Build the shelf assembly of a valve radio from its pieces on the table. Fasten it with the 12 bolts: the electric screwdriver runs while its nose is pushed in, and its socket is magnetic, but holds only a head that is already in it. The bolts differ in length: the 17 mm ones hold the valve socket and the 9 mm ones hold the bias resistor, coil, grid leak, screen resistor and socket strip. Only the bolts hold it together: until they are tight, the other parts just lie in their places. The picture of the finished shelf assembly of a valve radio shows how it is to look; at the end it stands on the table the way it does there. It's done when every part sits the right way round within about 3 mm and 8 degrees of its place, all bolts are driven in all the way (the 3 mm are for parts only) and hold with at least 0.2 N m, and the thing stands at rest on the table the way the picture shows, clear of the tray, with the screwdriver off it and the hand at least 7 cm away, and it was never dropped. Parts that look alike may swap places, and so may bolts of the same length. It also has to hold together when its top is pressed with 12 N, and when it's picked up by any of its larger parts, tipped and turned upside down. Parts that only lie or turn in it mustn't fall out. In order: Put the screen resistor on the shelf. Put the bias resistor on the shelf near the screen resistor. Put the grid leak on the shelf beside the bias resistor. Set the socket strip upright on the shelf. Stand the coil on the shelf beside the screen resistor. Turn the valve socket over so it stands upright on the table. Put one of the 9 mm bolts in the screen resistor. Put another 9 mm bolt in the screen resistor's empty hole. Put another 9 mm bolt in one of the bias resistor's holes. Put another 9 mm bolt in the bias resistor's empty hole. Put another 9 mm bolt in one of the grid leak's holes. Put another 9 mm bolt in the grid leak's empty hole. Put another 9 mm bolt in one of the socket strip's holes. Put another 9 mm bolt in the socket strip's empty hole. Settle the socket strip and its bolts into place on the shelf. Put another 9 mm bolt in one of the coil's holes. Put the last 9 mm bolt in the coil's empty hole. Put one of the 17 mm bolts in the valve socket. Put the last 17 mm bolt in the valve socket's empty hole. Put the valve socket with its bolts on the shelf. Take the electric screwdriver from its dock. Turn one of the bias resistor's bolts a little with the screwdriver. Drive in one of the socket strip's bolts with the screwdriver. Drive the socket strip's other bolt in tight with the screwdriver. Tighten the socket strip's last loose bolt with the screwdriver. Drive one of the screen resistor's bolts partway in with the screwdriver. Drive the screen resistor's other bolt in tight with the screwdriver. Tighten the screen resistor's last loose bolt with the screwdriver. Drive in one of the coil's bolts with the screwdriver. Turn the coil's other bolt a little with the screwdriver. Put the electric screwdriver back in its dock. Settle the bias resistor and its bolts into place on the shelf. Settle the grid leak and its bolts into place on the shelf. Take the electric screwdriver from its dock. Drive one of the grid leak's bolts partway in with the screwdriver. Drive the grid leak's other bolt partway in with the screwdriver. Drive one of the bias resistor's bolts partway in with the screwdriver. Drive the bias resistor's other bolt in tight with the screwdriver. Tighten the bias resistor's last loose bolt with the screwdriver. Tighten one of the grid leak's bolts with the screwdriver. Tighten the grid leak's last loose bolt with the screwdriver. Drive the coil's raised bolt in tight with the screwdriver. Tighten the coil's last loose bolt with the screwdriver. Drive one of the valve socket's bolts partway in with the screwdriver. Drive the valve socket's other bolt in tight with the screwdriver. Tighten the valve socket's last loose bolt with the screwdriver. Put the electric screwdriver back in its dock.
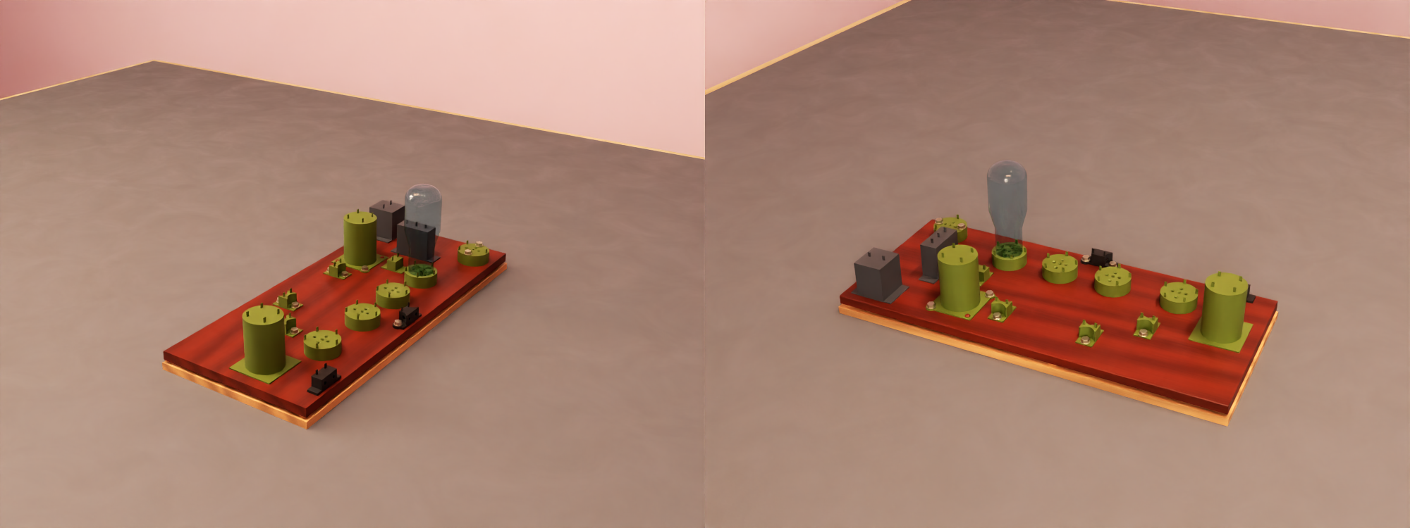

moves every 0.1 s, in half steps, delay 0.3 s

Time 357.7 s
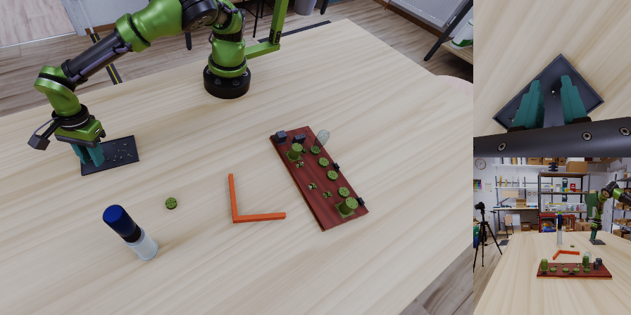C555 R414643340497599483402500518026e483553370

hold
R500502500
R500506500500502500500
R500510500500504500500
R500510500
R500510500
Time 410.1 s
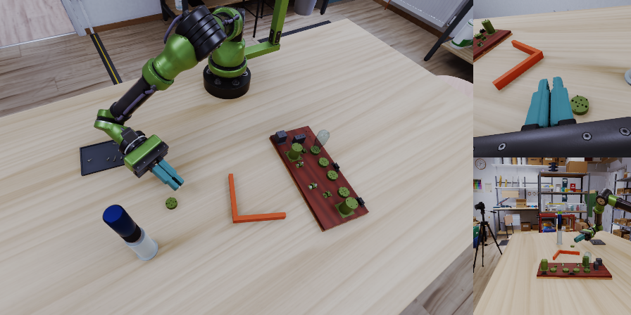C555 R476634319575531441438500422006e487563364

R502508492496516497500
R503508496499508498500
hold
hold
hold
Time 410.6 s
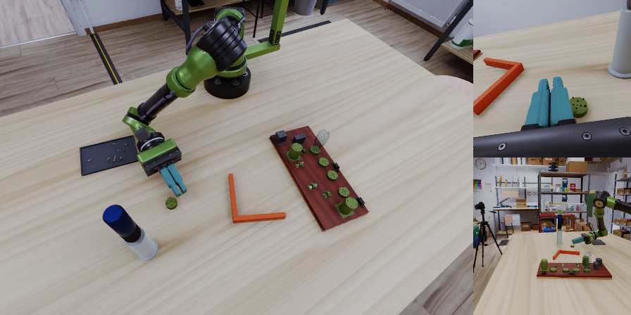C555 R477637316558524422420501440006e497566361

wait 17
R499500498
R494504494
R488506491
R485506490
R485506490
R488508491
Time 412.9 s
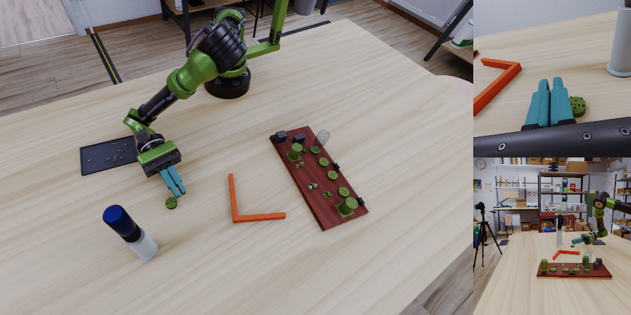C555 R476637315558524422420501441006e497567361

R493508495
R497506499
R500506500
R500506500
R500506500
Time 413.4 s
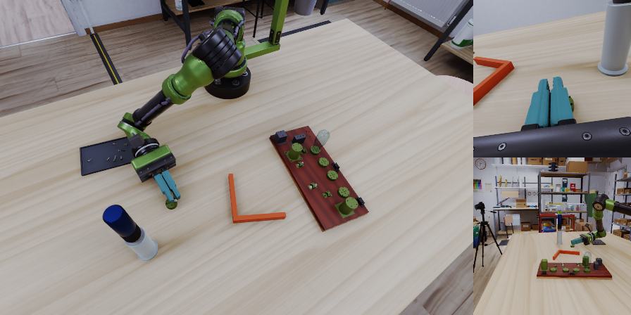C555 R473639313558524422420501441006e495570360

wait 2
R500500500
hold
Re452460517
R500500500499500498514
R500498500498500501504
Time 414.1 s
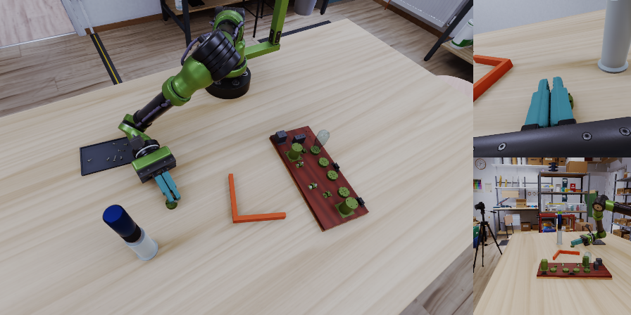C555 R473640313558525422420501441006e495571360

R500502500500500500518
R500494500500500500500
R500488500
R500490500
hold
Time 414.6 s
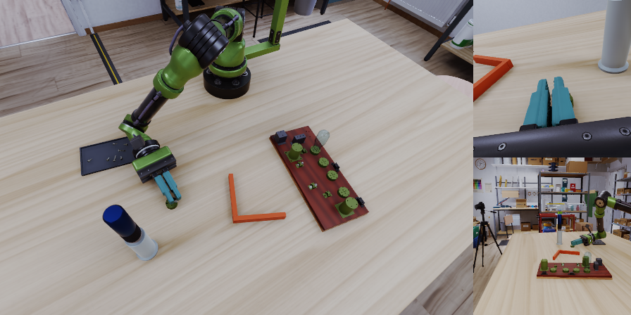C555 R473640313558524422419501441010e488566362

hold
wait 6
Re484486509
hold
hold
hold
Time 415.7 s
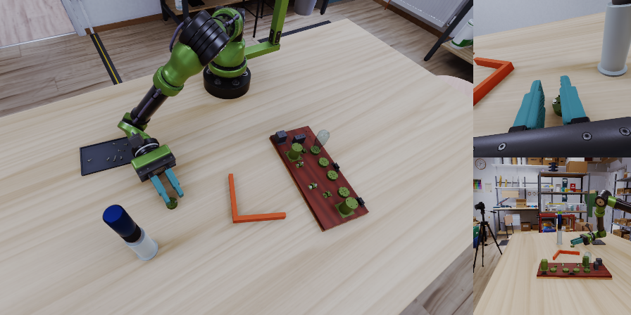C555 R473639313558524422419501441024e489565363

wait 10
R500496500504498503500
R500488500510496506500
R502488499519494515500
R504494503528490521500
R502498504536486528500
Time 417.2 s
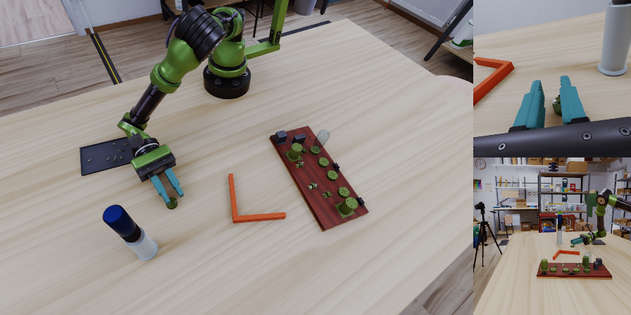C555 R473639313558525422420501440024e487563364

R499504503542484536500
R496506502544484542500e574498503
R496508505542484543500
R496510505540484544500
R494510506538482545500
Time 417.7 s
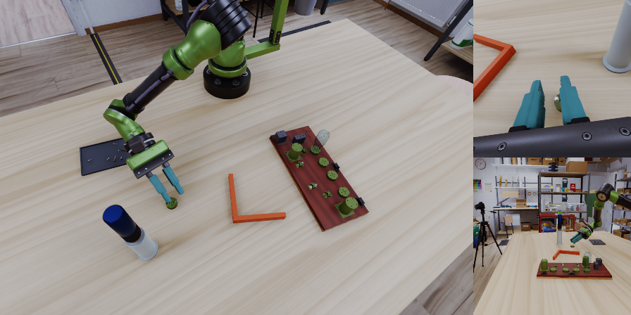C555 R473637314556558440426502432024e500557366

R494508506538482545500e561532499
R493506504538484548500
R493506504532484546500
R493504504527486540500
R493504504520488532500
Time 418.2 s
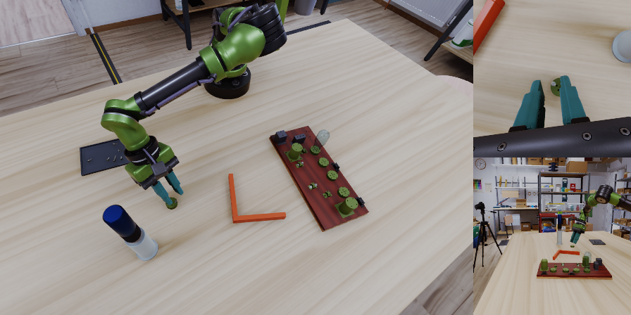C555 R472639315530593477438501422024e518562366

R492506502513490525500
R496508500510494518500
R498512501506496511500
R500510500
hold
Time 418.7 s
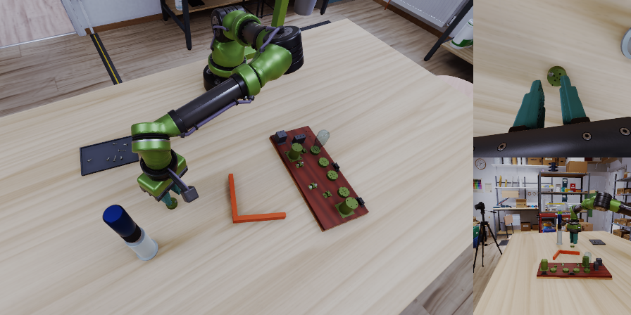C555 R469640316498600501448500415024e528570366

hold
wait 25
R500500500500500500486
hold
hold
hold
